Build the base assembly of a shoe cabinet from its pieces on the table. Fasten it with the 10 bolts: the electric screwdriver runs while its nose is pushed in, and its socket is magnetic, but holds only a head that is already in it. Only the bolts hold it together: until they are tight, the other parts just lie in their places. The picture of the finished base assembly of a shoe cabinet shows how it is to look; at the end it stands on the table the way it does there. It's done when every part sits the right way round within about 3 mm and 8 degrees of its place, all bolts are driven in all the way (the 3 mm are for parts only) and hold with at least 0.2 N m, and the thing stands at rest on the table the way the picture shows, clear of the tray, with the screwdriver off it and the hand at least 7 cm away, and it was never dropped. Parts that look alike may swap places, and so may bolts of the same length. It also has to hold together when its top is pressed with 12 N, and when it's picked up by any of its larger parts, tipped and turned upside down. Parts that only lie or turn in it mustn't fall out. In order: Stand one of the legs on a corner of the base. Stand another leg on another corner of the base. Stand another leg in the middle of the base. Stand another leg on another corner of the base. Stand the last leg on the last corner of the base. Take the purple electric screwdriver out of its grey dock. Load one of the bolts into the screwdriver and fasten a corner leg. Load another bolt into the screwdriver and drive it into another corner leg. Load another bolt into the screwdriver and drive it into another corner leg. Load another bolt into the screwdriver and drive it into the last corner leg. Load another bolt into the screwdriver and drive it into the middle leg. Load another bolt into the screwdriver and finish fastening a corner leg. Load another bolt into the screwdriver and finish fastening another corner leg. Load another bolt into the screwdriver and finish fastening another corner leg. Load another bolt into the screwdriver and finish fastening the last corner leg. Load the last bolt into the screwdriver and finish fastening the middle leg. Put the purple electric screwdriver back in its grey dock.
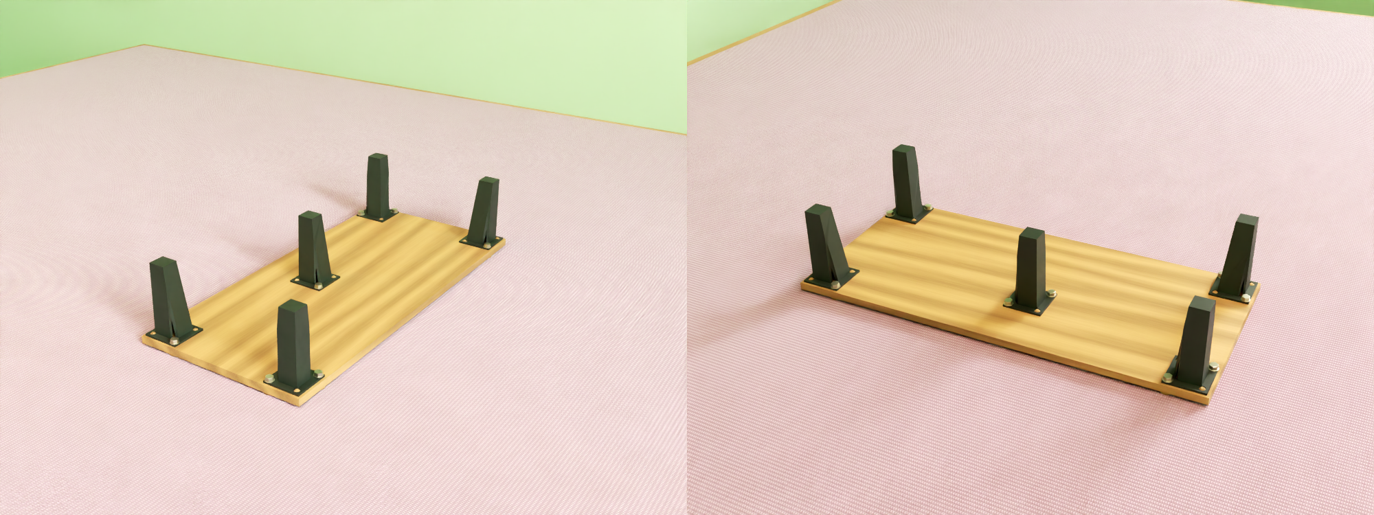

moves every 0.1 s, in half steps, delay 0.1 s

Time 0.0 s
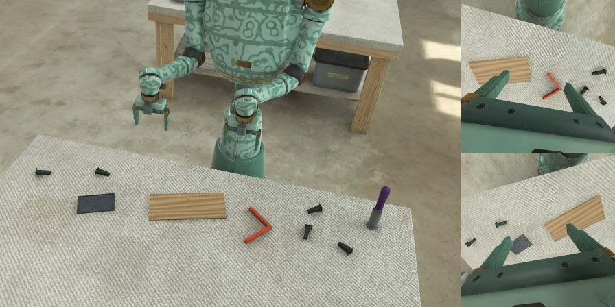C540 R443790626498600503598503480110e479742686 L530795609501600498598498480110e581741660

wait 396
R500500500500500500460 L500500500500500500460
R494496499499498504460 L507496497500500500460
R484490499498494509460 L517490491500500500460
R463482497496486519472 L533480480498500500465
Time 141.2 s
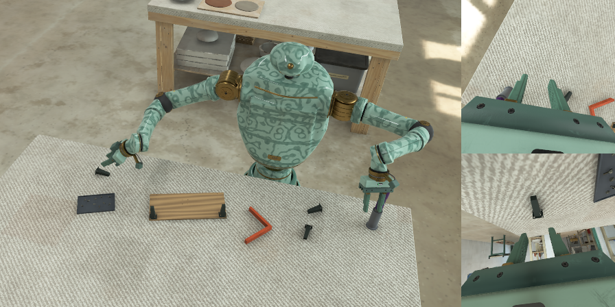C540 R389843627431569522474505404042e447803687 L648807542500595469401496488042e701766608

R496536501496502499500
R498526502
R498514502
hold
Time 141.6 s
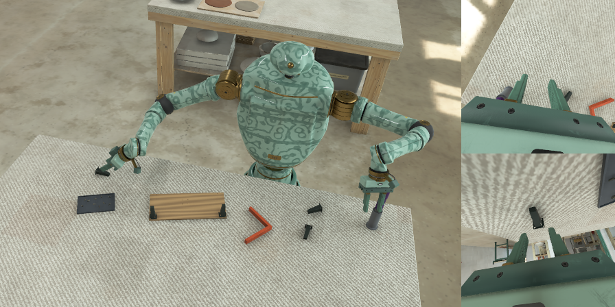C540 R389849627432570522472503404042e448804686 L648807542500595469401496488042e701766608

R500500500498500500500
hold
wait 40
R500502502
R498508502
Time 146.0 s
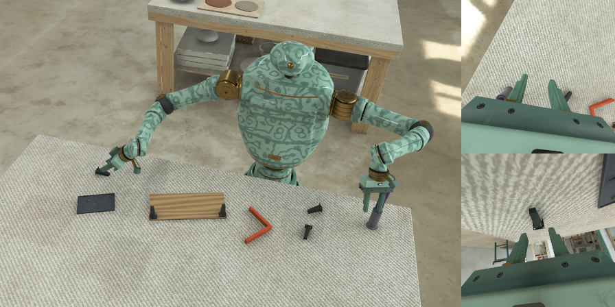C540 R388849627432570521473503404042e448804687 L648807542500595469401496488042e701766608

R496516503500502500500
R494524501
R494530501
R494532503
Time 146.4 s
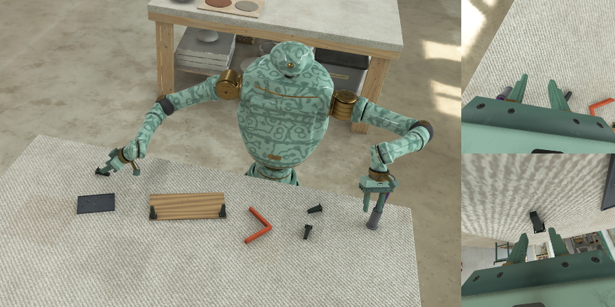C540 R387853627432570522472503404042e449806685 L648807542500595469401496488042e701766608

R496528503500500500500
R496520503
R498514500
R500510500
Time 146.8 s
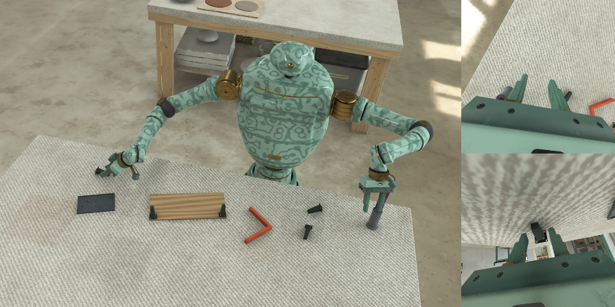C540 R387859628432570522471503404042e450807685 L648807542500595469401496488042e701766608

hold
hold
R500498502500500500460
R500498502500500500460
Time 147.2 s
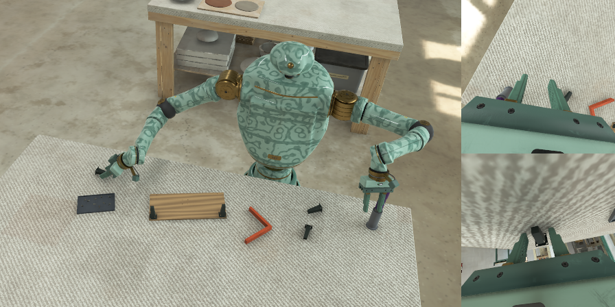C540 R387860627432570522471503404041e450808684 L648807542500595469401496488042e701766608

R500500500500500500473
R500500500
hold
hold
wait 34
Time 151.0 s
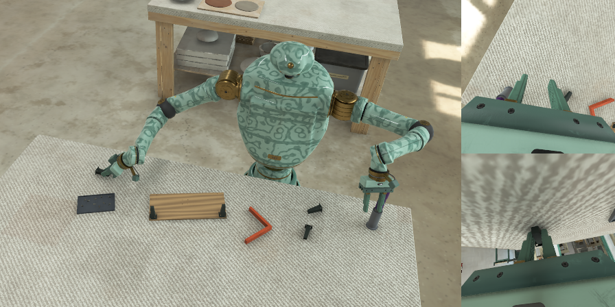C540 R387860627432570522471503404015e450808684 L648807542500595469401496488042e701766608

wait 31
R500494500
R500486500
R502474500502500498500
R506462501e489480506
R516458499506496489500
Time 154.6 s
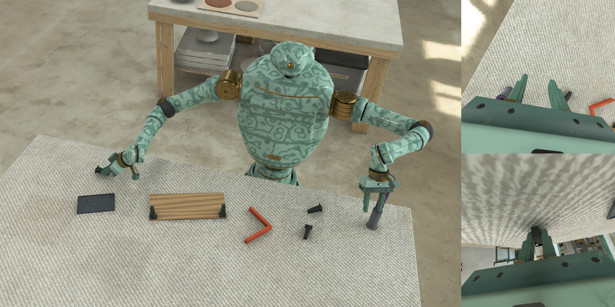C540 R387856627433571523472504404015e449805685 L648807542500595469401496488042e701766608

R528460497510490476500
R546472493515484463500
R563484490517480450500
R574492484516478442500
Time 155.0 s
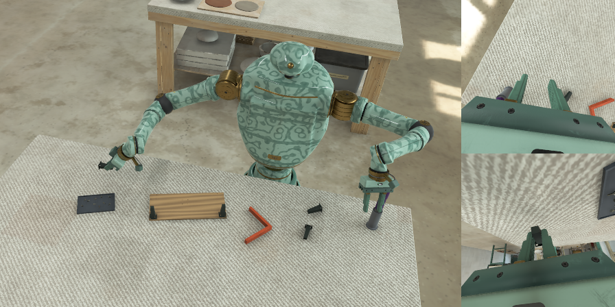C540 R395849626446581523483516403015e447802685 L648807542500595469401496488042e701766608

R580496481513478439500
R588498479509482437500
R591498477505484438500
R595498474501488439500
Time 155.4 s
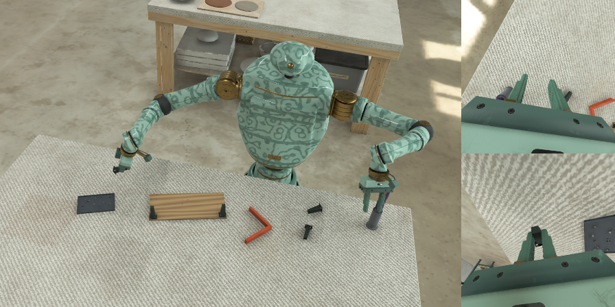C540 R413848622482595525507526404015e445799679 L648807542500595469401496488042e701766608

R598498471497494440500
R600496469495498440500e497496474
R598494467495502442500
R599496465495504442500
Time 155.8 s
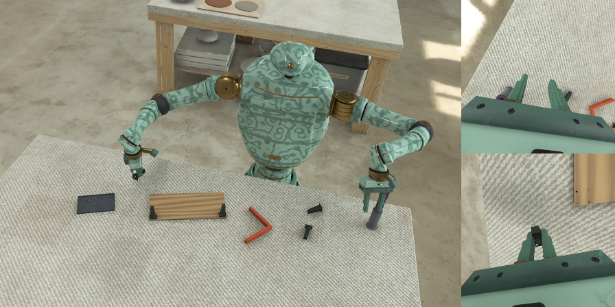C540 R434847616522595522521518404015e444798674 L648807542500595469401496488042e701766608

R599500463495508442500e511522473
R600500461495512444500
R600498459496514446500
R591496463497512452500e520534478
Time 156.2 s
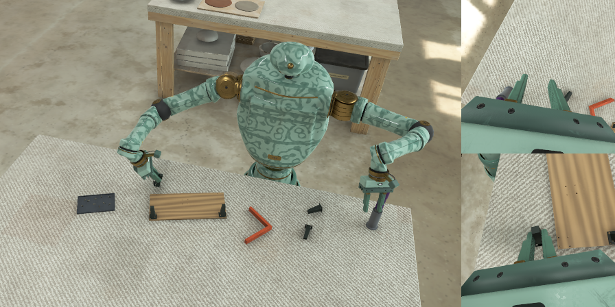C540 R455846608559579517520506402015e446802669 L648807542500595469401496488042e701766608

R578496469498512458500
R555498477500510467500
R535500483500506480500
R517498491500504490500
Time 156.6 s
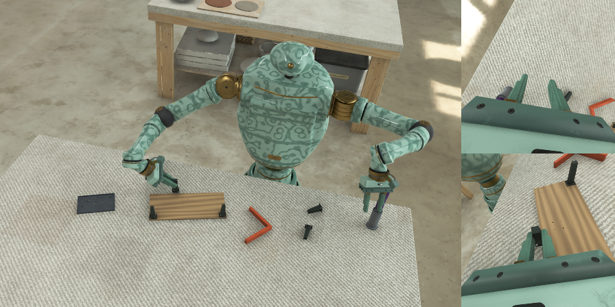C540 R470846602580559511513501401015e450808666 L648807542500595469401496488042e701766608

R506498497
hold
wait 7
R502500500
R505500495
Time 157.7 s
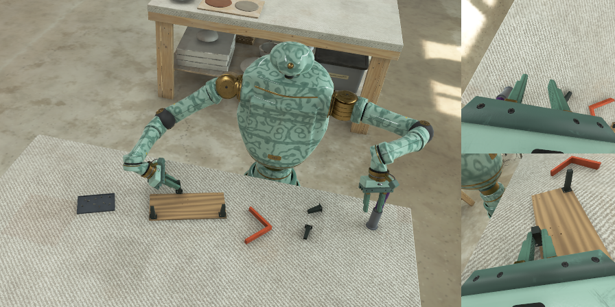C540 R471845601581557510512500401015e450808665 L648807542500595469401496488042e701766608

R510500488
R514504479498498498500
R521508474
R523508469496500501500e520520474
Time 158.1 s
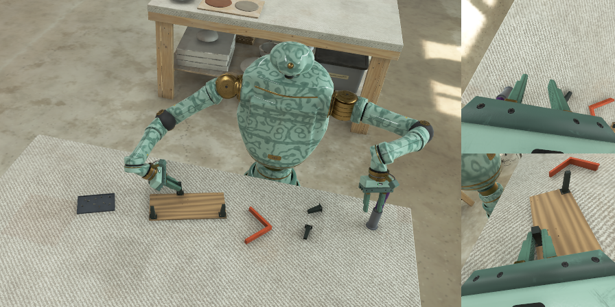C540 R473846598582557511513500401015e451809663 L648807542500595469401496488042e701766608

R521508472496500501500
R518508478
R512510486
R505510495
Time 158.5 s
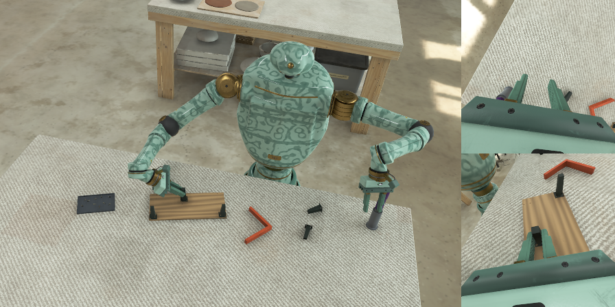C540 R478848592582557510514498401015e455813657 L648807542500595469401496488042e701766608

R502508500
R502506500
R502506500
R500504500
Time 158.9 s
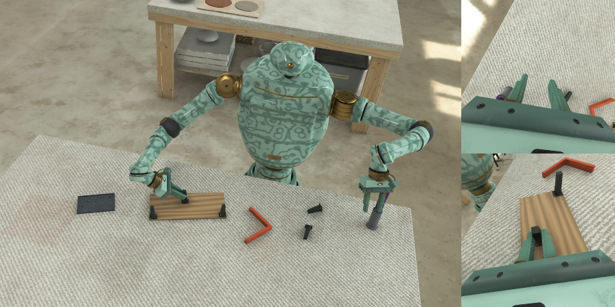C540 R478850591582557510513498401015e456814657 L648807542500595469401496488042e701766608

R500504500
hold
hold
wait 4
R500502500498500500519
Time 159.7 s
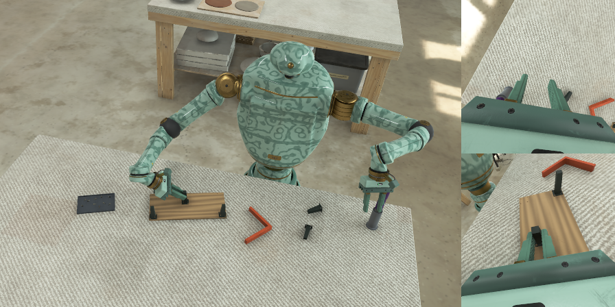C540 R478850591582557510513498401015e456814656 L648807542500595469401496488042e701766608

hold
R500498500500500500512
R496492501
R492486501
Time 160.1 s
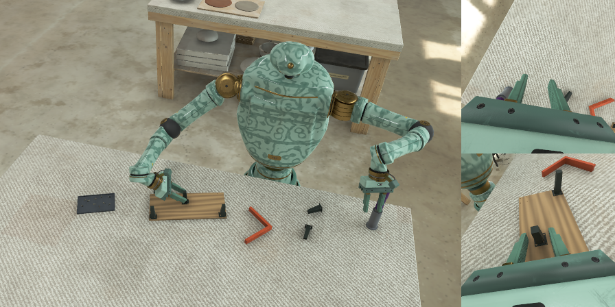C540 R478850591581557510514498401042e456813656 L648807542500595469401496488042e701766608

R486476501
R482464499
R480456500
R480456500
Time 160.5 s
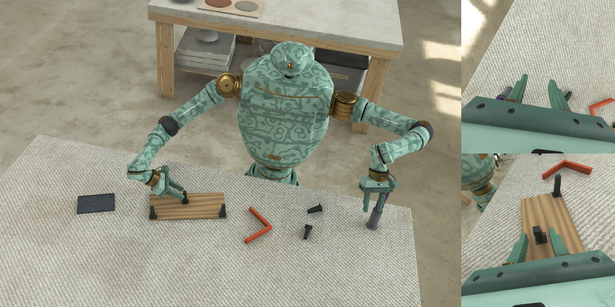C540 R475845591581557510513498401042e453809656 L648807542500595469401496488042e701766608

R486466499
R492476500e495492497
R496488501
hold
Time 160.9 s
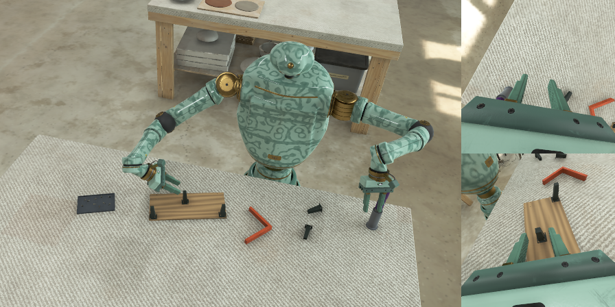C540 R472838591581557510513498401042e451806656 L648807542500595469401496488042e701766608

hold
hold
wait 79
R502498500498500500500 L500496502500502502500
R506498501495504505500 L496490501501508506500
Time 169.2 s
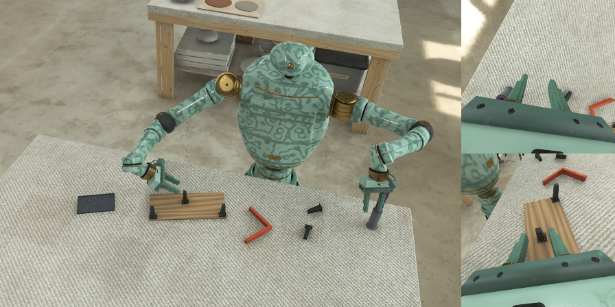C540 R472838590581557510513498401042e451806656 L648807542499595469401495488042e701766609

R516496501488506510500 L490480502500516512500
R527492501479508518500 L482466503502528522500
R539486501470506524500 L473454507502540532500
R549480499459502528500e520540551 L467444506500546541500
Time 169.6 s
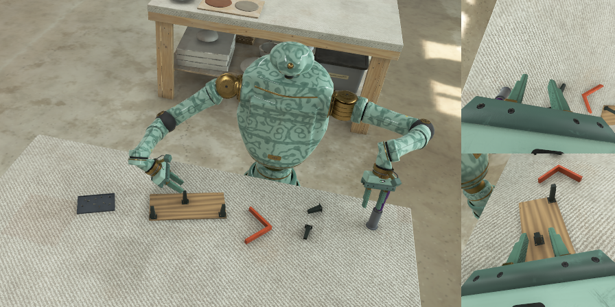C540 R478837590574568497510484402042e452810665 L645801543479594472402480508042e703766612

R557474497451492532500 L463438507499548549500
R559468499451478530500e528538517 L461438507496544554500
R561466499457464529500 L461440507491536559500
R561466501466454527500 L460440505487528561500
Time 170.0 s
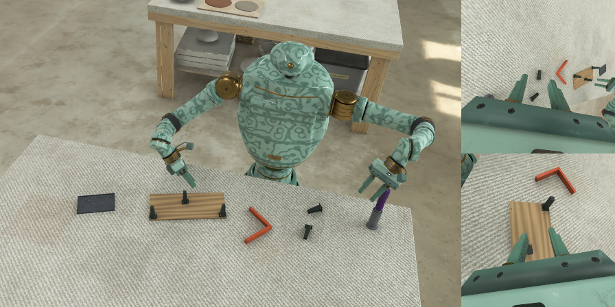C540 R490830590559578480530456416042e457818669 L637788544438577482424447538042e705766615

R560464503477446527500e495486454 L462440505486518564500
R554464506489442529500 L462440503484506566500
R550466507499444529500 L464444501484494566500
R538470507507454525500e484444426 L465450500486482564500
